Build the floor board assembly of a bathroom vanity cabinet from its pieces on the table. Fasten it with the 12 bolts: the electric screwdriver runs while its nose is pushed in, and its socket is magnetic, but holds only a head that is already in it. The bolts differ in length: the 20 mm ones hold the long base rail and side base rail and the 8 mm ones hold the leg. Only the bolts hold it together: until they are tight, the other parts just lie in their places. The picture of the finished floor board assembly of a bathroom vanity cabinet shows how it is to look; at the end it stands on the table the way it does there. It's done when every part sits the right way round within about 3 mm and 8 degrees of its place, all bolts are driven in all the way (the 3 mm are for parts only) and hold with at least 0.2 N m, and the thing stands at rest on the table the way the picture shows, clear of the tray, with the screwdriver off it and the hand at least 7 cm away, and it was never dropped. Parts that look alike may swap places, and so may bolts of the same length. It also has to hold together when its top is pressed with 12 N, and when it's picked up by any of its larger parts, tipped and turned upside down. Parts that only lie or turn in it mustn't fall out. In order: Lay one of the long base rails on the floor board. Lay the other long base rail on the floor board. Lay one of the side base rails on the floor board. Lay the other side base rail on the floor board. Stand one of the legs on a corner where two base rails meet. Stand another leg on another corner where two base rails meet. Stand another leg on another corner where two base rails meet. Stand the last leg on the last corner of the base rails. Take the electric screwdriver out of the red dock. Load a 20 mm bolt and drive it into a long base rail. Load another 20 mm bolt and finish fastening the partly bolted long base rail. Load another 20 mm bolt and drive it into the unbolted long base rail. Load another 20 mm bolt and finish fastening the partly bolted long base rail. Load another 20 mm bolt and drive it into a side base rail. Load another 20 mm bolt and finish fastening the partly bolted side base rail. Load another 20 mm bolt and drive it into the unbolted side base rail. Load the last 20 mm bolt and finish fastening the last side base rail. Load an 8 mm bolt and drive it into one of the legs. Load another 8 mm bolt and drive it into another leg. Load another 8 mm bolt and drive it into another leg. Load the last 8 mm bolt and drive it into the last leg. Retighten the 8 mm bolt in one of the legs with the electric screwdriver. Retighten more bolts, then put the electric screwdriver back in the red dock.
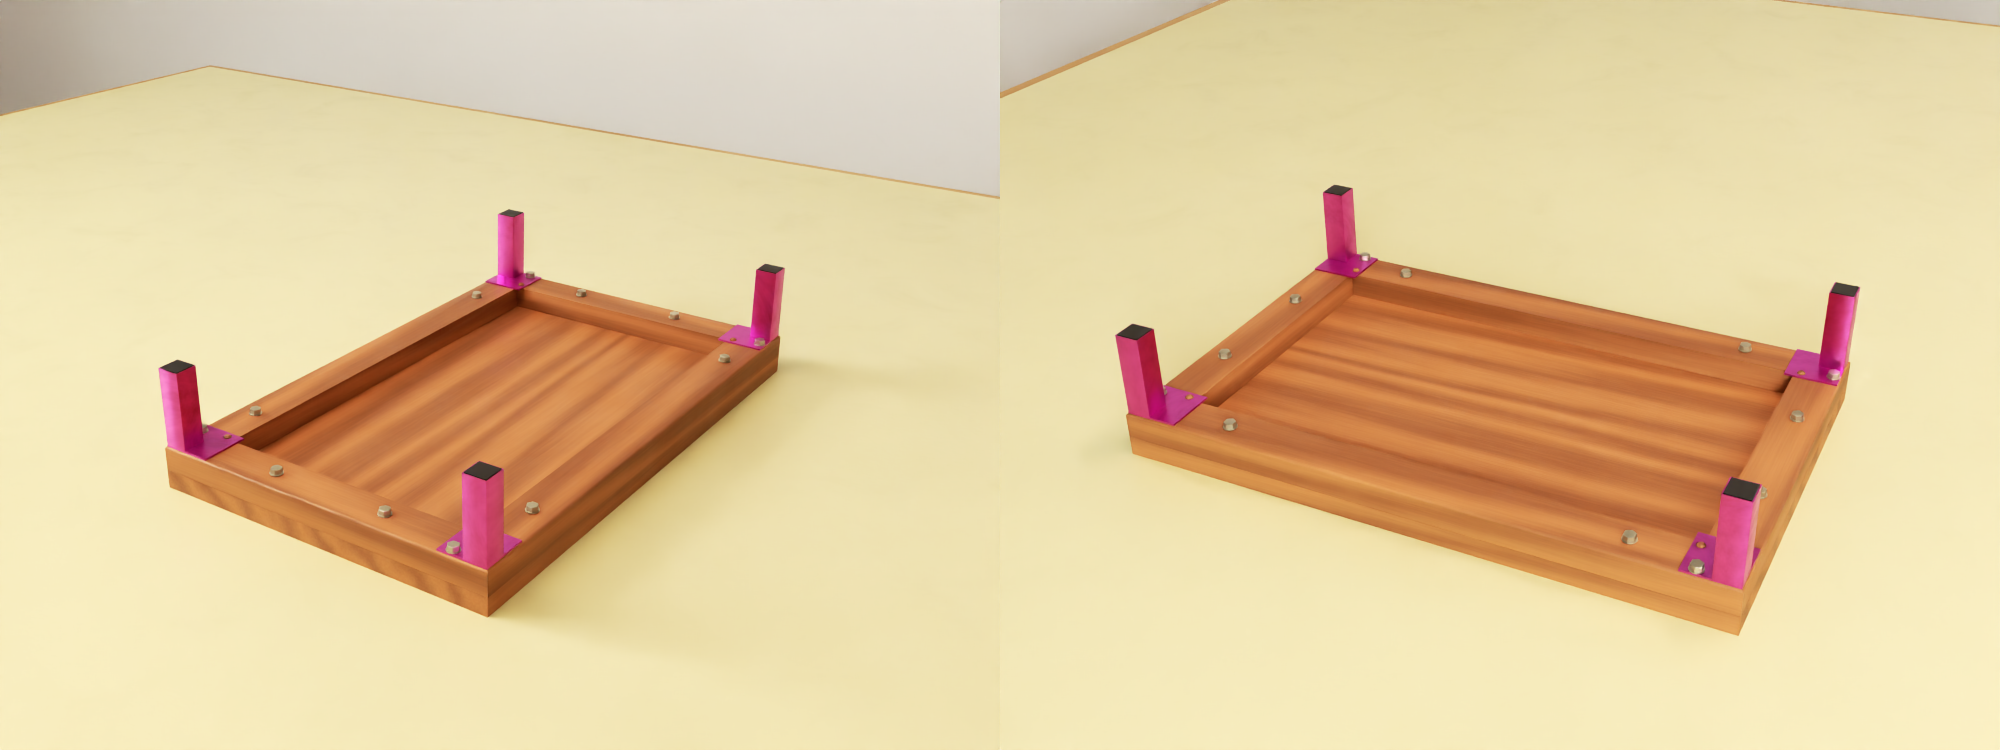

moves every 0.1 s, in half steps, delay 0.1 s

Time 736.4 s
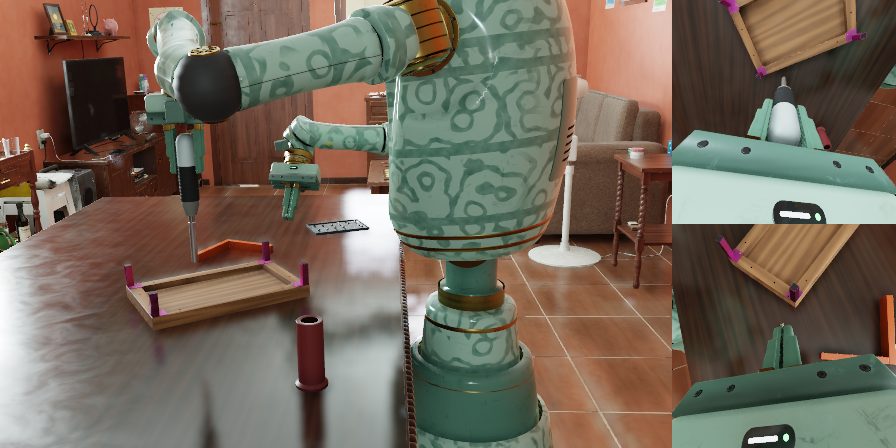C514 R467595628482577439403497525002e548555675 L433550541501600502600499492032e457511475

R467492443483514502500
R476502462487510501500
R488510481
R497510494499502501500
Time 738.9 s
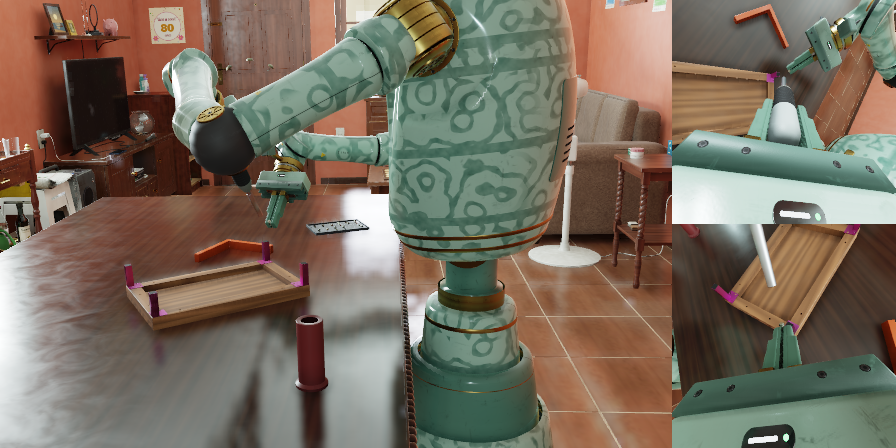C514 R460595617475570433406500534002e544560667 L448555583521577560586456526032e459531487

L506514519
L505506509
hold
L503498500
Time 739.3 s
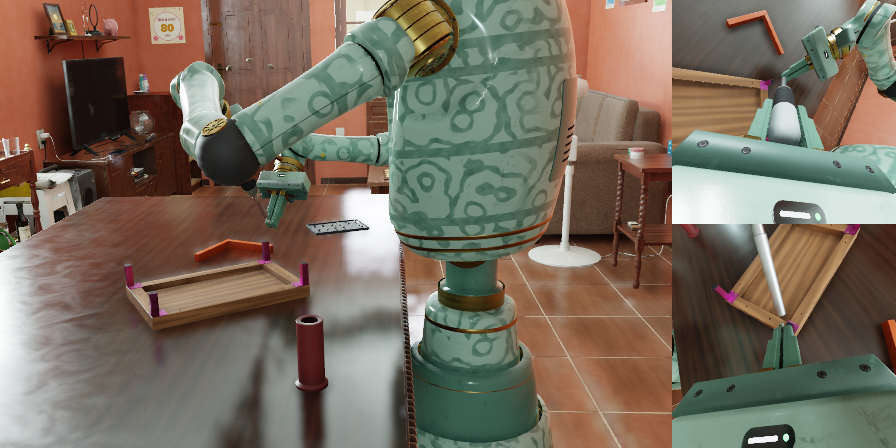C514 R460595617475570433406500534002e544560667 L449559589521575563584454527032e460535490

hold
hold
L501498499501500499500
hold
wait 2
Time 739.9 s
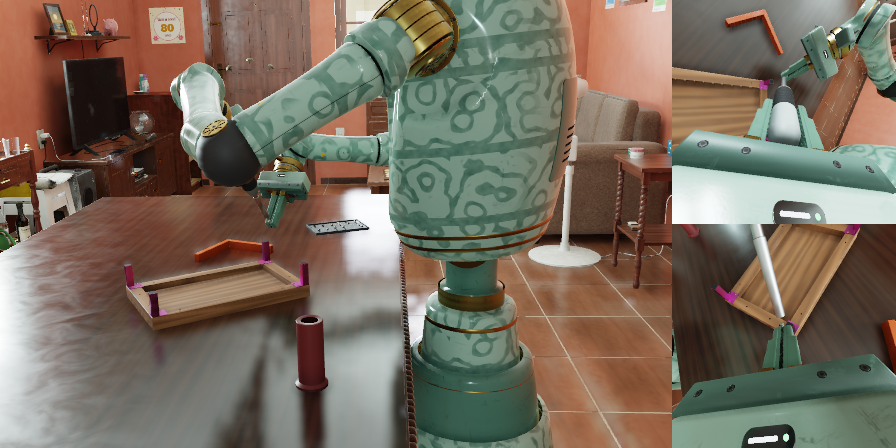C514 R460595617475570433406500534002e544560667 L450559589521575563584453527032e460535489

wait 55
L503498500
L504504502
L506508503
R501498499 L506508503
L504508504
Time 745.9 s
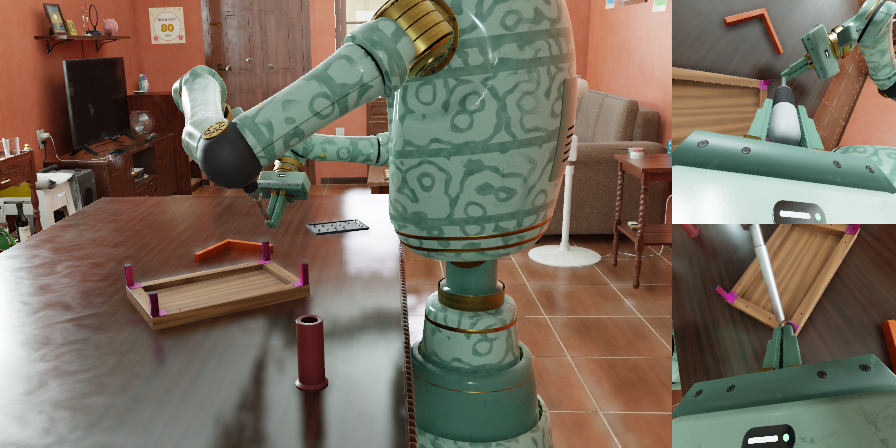C514 R460595617475570433406500534002e544560667 L450561589521575563584453527032e460536490

L504506504
L501502504503504503500
L501498504505516512500
L500498503508526520500
